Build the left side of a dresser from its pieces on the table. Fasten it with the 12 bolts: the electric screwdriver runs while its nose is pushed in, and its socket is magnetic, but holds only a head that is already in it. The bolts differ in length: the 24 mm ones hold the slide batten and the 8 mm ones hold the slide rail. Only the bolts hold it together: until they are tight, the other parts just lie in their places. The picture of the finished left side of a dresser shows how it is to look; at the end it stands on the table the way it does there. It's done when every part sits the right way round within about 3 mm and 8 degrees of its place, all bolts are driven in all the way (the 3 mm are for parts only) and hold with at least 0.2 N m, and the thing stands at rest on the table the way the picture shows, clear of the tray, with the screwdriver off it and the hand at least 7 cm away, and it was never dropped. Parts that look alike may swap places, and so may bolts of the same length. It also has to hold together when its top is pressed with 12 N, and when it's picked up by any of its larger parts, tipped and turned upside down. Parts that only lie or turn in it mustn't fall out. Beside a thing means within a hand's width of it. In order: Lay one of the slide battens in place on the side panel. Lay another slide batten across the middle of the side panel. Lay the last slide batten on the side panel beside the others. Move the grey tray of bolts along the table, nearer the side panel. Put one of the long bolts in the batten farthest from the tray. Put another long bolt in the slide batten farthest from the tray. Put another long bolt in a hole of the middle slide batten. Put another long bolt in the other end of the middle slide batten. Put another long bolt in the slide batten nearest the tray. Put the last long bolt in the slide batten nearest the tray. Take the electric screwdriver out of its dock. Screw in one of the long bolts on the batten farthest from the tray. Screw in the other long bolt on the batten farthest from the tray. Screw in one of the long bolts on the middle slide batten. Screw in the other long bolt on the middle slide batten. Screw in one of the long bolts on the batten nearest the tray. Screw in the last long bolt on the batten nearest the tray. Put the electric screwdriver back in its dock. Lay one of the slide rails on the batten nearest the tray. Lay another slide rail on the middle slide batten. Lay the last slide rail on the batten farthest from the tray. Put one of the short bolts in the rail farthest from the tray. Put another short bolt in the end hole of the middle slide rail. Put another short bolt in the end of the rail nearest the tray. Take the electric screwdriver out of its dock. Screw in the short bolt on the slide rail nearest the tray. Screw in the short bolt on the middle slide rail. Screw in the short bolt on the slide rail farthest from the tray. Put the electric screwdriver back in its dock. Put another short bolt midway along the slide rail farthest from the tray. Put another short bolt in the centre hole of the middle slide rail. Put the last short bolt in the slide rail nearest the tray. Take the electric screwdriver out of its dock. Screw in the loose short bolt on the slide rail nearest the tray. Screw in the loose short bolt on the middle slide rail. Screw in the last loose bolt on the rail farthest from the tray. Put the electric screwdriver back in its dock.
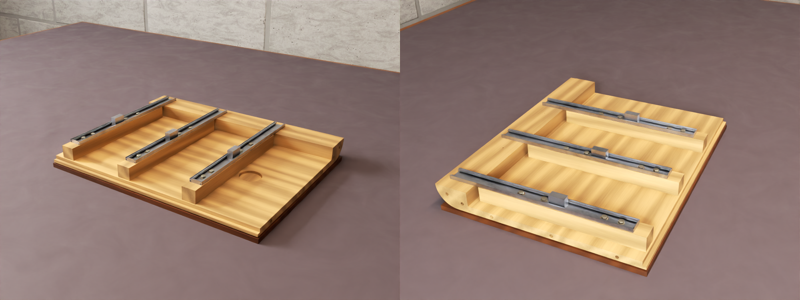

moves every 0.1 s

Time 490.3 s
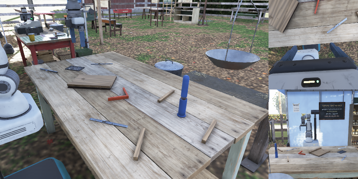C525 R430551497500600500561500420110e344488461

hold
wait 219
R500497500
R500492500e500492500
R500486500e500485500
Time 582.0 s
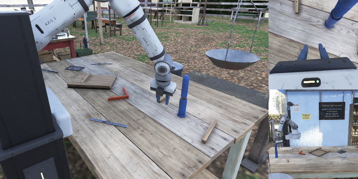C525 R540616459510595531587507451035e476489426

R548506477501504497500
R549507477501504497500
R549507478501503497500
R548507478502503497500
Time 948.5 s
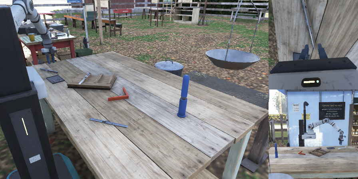C525 R323623641501600497553501585030e333508568

R469509518503489502500
R479507511502492501500
R489504506501496501500
hold
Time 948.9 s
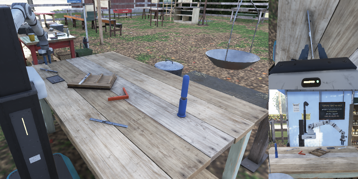C525 R315625646500600499544501590030e328515570

hold
hold
hold
R500500500
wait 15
R500502500
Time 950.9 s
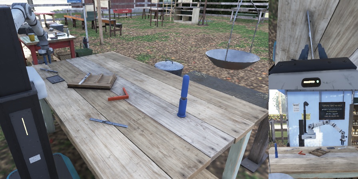C525 R315626646500600500544500590030e328515570

R500505500
R500512500
R499517500
R499521499
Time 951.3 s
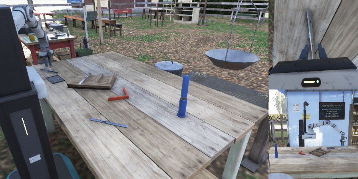C525 R315631646500600499544501590030e328519571

R499520499
R500516499
R500510500
R500507500
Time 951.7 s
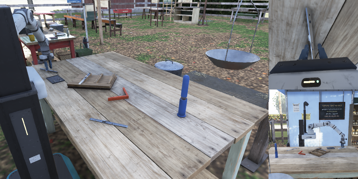C525 R315638646500600500544501590030e327524572

R500507500
R500506501
R501504501
R502501502
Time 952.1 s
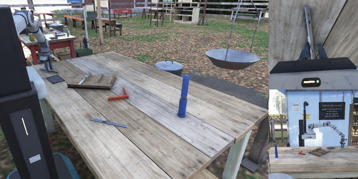C525 R315640646500600500544501590030e327526572

R502500503
R502499503
R502498503
R502497504
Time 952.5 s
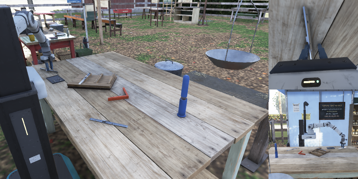C525 R316639648500600500544501590030e328527572

R502498504
R502499505
R502499504
R502499504
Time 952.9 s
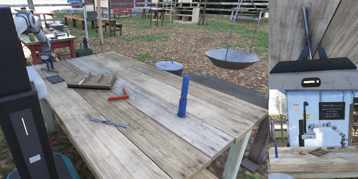C525 R317639649500600500544501590030e328529573

R502499504
R502498503
R501495502
R497494501
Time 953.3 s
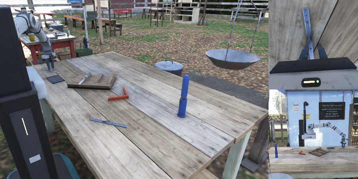C525 R317638651500600500544500590030e329530573

R492494501
R484493503
R479491504
R480493503
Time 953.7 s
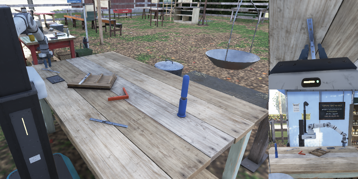C525 R311635652500600500544500590030e326530573

R486495502
R492497501
hold
hold
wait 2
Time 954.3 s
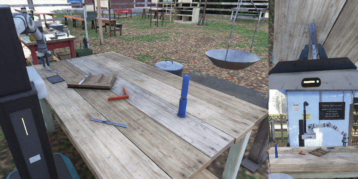C525 R307633652500600500544500590030e324531572

hold
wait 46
R501503500
R501507500
R500512500
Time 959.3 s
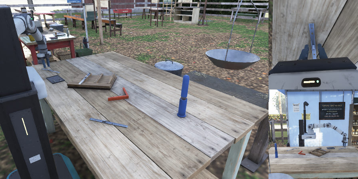C525 R308636653500600500544500590030e324532572

R500514500
R500514499
R501511499
R500507500
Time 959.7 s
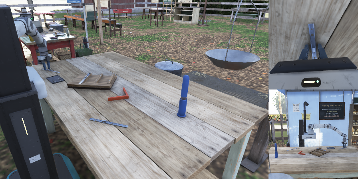C525 R308641652500600499544501590030e324537573

R500504500
hold
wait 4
R500500500500500500470
hold
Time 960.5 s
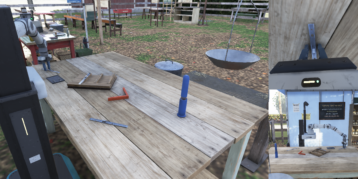C525 R308642652500600500544500590030e324538573

hold
hold
hold
hold
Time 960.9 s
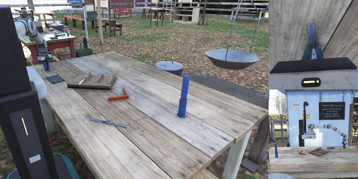C525 R308642652500600500544500590015e324538573

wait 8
R500499500
R500497500
R501494500
R501489500
R503485499
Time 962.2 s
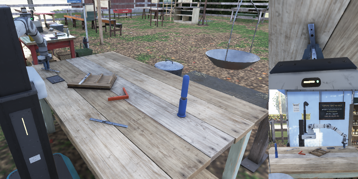C525 R308639652500600500544500590015e324535573

R510482495500503500500
R519480491500505500500
R530480485500508500500
R538482481499510499500
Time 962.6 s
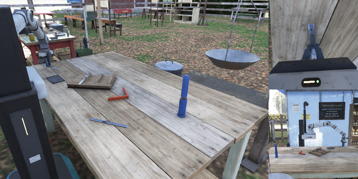C525 R313633650500600500549500587015e328522572

R543484478499512499500
R544485477500512500500
R544485476500512500500
R545486476499513500500
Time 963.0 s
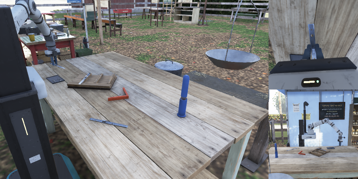C525 R334625639500600500565500576015e338506568

R545488476499513499500
R545489476499513499500
R546490476500513500500
R547492477500513500500
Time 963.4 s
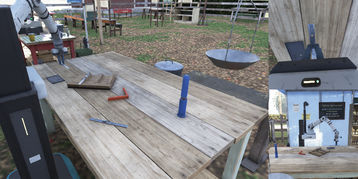C525 R354620629500600500579500561015e349496563

R548494478500513500500
R548495478500512499500
R547497477499513499500
R547497477499513500500
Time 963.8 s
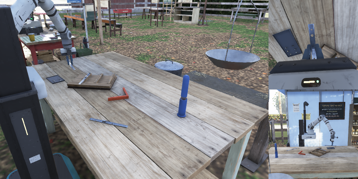C525 R375618619500600500589500545015e361491558

R546499476500513500500
R545501476500513500500
R544503477500513499500
R545504477499513499500
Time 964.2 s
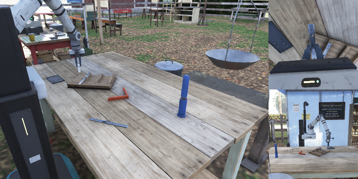C525 R394619609500600500596500527015e373489553

R546506477499513500500
R546508478500513500500
R546509478500513499500
R546509478500513499500
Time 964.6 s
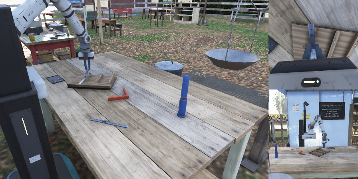C525 R414622599500600499600500507015e385491549

R544510478500512500500
R540511480500511500500
R531511485500508499500
R521512490500506499500
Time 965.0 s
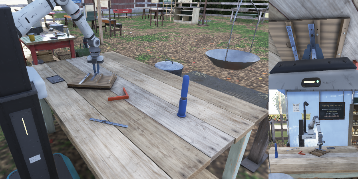C525 R431627591500600500600500491015e396495545

R511510495
R505507498500501500500
hold
hold
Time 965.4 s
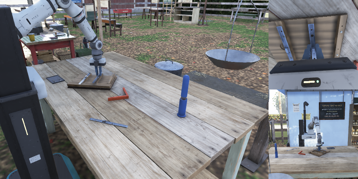C525 R434630589500600500599500488015e399498545

hold
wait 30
R500500500
R499502500
R499504500500501500500
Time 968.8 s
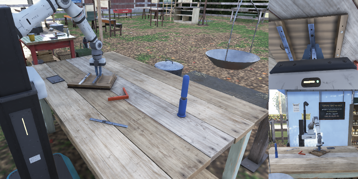C525 R434631589500600500599500488015e399498545

R499505499
R499505499
R500505500
R500504500
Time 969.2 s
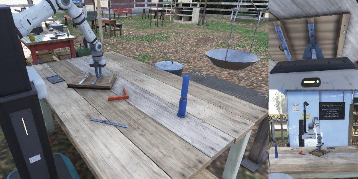C525 R434633589500600500599500487015e399500545

R500503500
R500502500
R500502500
R500502500
hold
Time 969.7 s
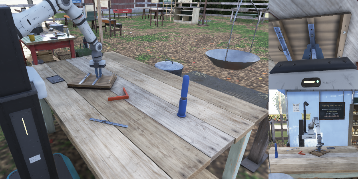C525 R434634589500600500599500487015e399500546

R500502501
R500502502
hold
R500501502
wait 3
R501501501
R501501500
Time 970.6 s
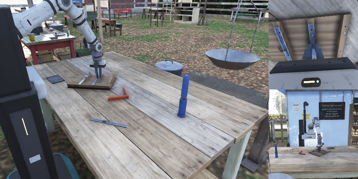C525 R434634589500600499599500487015e399501546

R502501499
hold
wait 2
R501501500
R500501500
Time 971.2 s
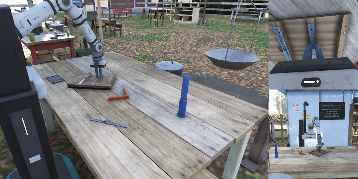C525 R434634589500600500599500487015e400501546

R499501500
R498501500
hold
R498501500
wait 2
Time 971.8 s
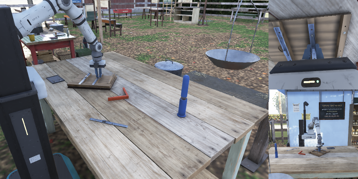C525 R434634589501600500599499487015e399501546

hold
hold
hold
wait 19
R499501500
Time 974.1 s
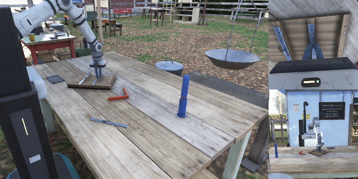C525 R434634589501600500599499487015e399501546

R500500500
hold
R500500500500500500514
R500500500500500500511
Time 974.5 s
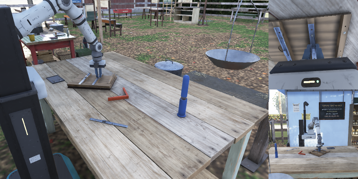C525 R434634589500600500599500487020e399501546

hold
hold
hold
hold
hold
R500500500
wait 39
R500498500
R500495500
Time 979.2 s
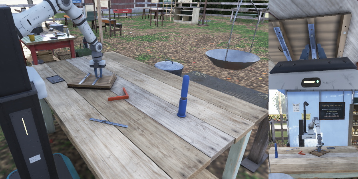C525 R434634589500600500599500487026e399500546

R500491499500501500500
R500487497
R502484490500503500500
R504482481500507500504
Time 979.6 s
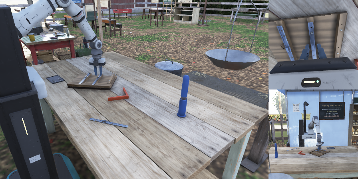C525 R434628588500600500599500485026e399496543

R506483469500512500500
R509484460500515500500
R510485454500517500500
R511486452500518500500
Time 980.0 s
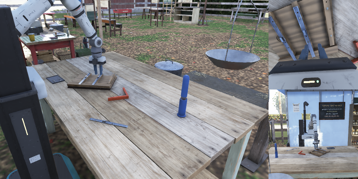C525 R438621571500600500594500465030e401486533

R510488451499519500500
R511490450499519500500
R512491450500519501500
R514492450500519501500
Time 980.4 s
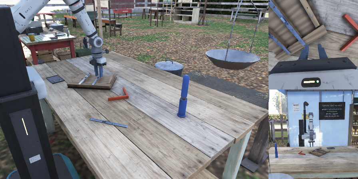C525 R443617550500600500580500440030e404479521

R514493450499519500500
R513495450499518499500
R512497450500518500500
R512500451500519500500
